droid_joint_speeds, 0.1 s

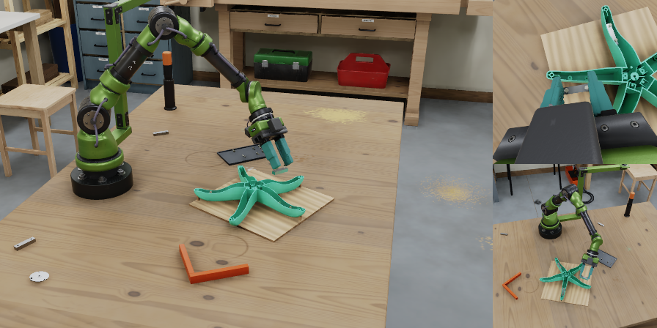R joints -24 35 3 102 129 -52 -60, 497 101 85, 51 -43 -74, -54 -83 11, 39. Camera 789 -1380 809, -23 87 -44, 97 25 -1

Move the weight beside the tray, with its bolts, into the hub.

[0.03, 0.30, -0.03, -0.47, 0.50, -0.45, 0.06, 0.62]
